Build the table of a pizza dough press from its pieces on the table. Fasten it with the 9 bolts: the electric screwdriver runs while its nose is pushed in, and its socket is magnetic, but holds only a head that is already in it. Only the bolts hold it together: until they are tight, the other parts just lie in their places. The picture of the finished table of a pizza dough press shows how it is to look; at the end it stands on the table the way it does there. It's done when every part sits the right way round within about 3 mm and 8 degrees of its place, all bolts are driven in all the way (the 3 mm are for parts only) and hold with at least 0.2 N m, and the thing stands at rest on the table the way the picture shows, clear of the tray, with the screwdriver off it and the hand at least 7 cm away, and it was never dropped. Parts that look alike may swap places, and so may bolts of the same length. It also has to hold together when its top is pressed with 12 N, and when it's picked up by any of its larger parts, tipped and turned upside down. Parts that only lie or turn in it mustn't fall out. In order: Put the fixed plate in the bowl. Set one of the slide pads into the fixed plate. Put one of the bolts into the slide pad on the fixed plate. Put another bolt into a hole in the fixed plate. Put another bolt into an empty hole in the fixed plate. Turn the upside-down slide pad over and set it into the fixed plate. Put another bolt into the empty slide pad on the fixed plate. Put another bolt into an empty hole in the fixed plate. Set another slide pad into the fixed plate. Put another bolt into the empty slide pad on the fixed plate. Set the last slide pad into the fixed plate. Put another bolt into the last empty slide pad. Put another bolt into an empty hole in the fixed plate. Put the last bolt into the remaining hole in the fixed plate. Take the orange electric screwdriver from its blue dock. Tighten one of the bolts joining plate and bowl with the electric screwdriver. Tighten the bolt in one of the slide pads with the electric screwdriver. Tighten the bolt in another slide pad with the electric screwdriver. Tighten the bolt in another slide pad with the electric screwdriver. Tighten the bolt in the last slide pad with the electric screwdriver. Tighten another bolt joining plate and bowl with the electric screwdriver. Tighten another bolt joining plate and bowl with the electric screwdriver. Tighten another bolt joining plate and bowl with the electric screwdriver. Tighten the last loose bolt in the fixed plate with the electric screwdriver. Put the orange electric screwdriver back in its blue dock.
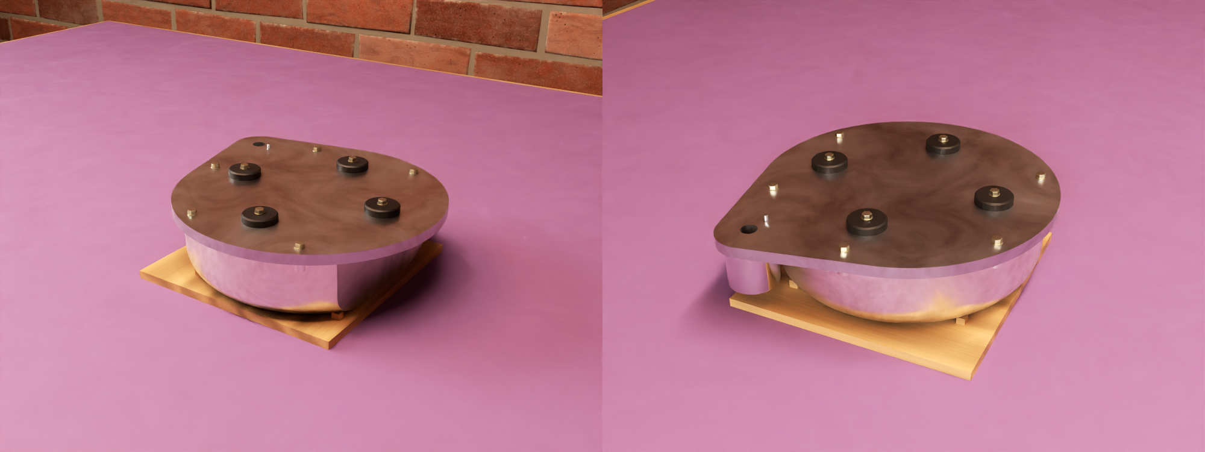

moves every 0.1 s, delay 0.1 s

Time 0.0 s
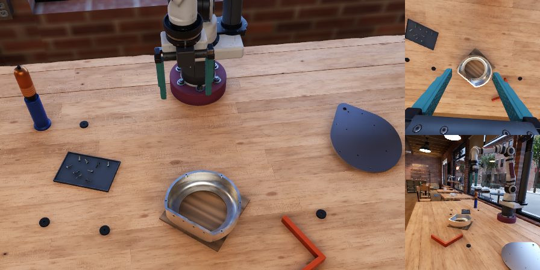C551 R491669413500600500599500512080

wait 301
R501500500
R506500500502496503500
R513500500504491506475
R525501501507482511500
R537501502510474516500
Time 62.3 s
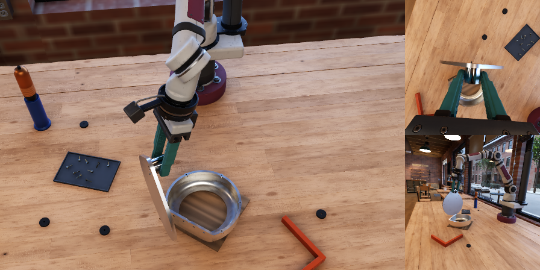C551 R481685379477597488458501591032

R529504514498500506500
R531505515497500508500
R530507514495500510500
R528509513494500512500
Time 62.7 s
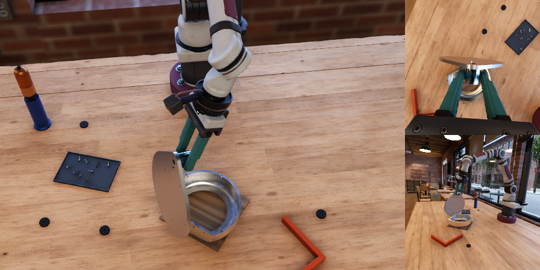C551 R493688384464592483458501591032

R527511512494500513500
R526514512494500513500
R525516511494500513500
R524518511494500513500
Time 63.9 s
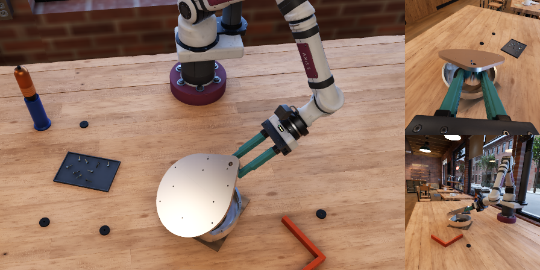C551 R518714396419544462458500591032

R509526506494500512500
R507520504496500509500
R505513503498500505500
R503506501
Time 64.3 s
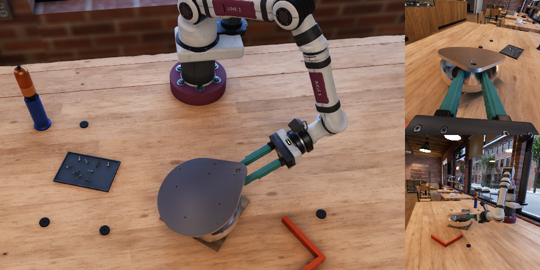C551 R521722398413529460458499591032

hold
hold
hold
R500500500499499500500
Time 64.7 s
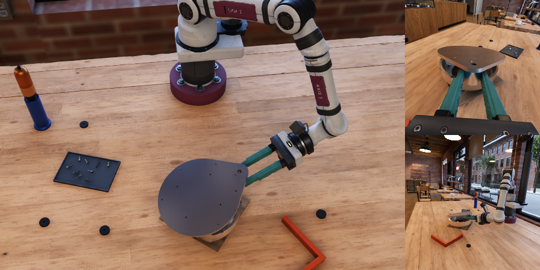C551 R521723398413529460458499591032

hold
hold
R501499500
hold
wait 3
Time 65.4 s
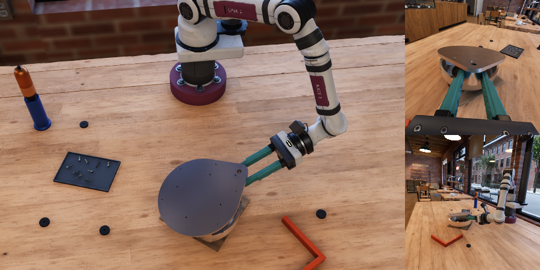C551 R521723398413529459458500591032

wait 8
R501500500500500500500
R502503500
R504507500
R506510501500501499500
R506512502500502499500
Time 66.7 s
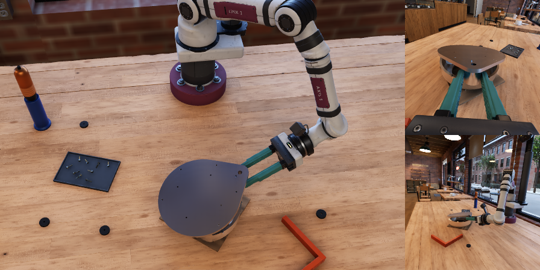C551 R522725398413529460458499591032

R506512501
R506512501500501499500
R506510501
R504509501
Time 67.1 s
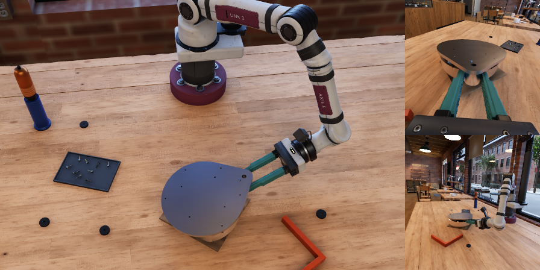C551 R524730399412529462460500592032

R502508500
R501508500500500500500
R500506501499500501500
R500504501499500502500
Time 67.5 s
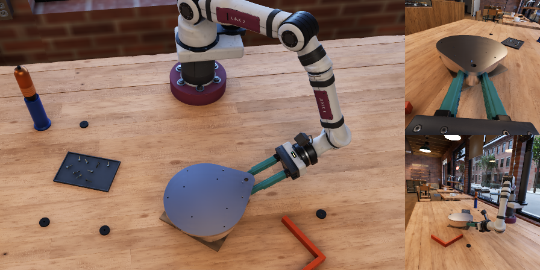C551 R525734399412528462460499592032

R500502501499500502500
R499500500498501502500
R498499499
R498499498
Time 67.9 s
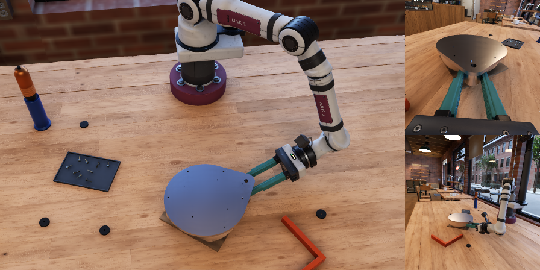C551 R525735399411525462460500592032

R499499498
hold
hold
R500499500500499501500
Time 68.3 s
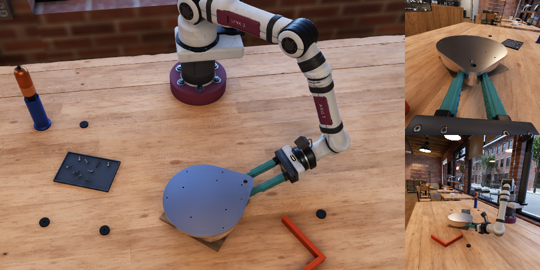C551 R524735398411525462461500592032

hold
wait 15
R500499499
R500499498
R499499498
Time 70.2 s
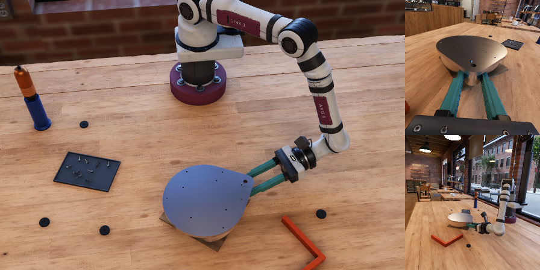C551 R524735398411525462461500592032

R499500498
R499500497
R499499498
hold
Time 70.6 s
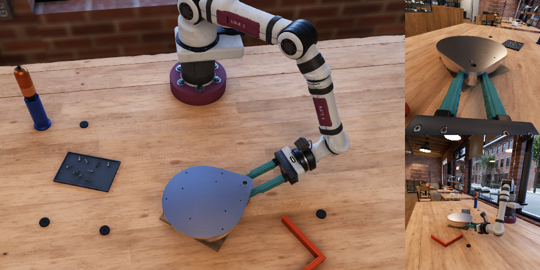C551 R524735397411524462461500592032

hold
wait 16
R500500500499500500500
hold
R499499499500501500500
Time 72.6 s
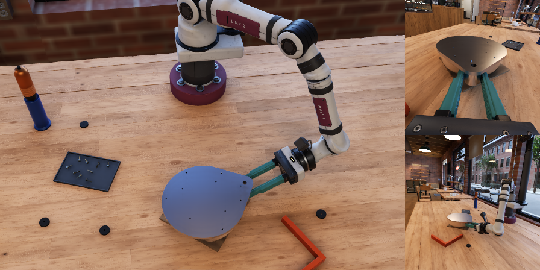C551 R524735397411524462461500592032

R499499498
R498499498
R498500498499499500500
hold
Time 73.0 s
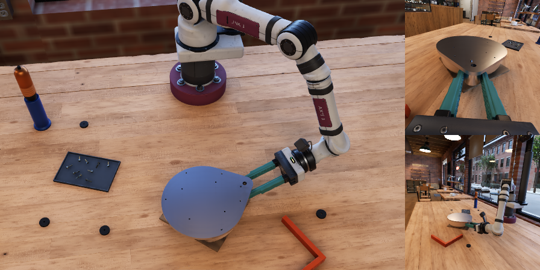C551 R524735397411524462461500592032

R499501499
hold
hold
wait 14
R499502499501499499515
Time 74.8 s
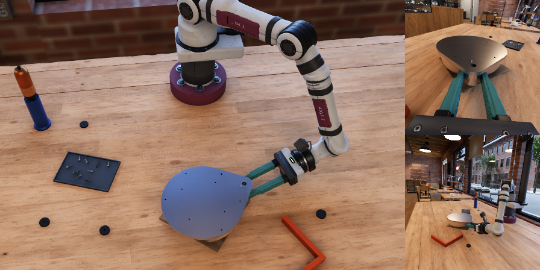C551 R523735397411524462461500592032

hold
hold
R500500500500500500500
hold
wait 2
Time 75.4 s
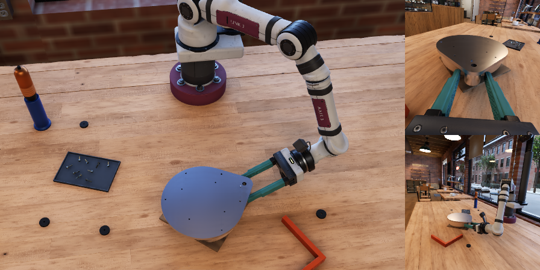C551 R523735397411525462461500592047

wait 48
R501500500
R504500502
R508499504
R513496507
R517492508
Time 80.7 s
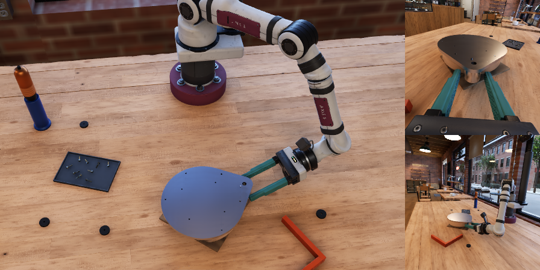C551 R527735398411525462460500592047

R517485507500501499500
R518480504502503496494
R520480499506507489500
R525485494509512481500
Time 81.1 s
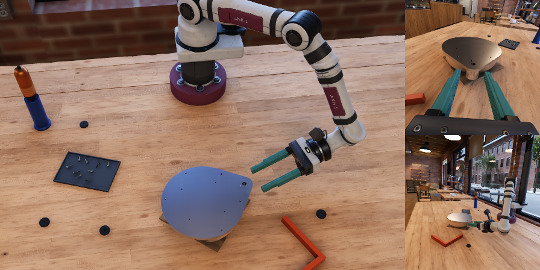C551 R535727400411533467465499594041

R530493489511515474500
R535500485511516469500
R539504482509516465500
R542507481506516462500
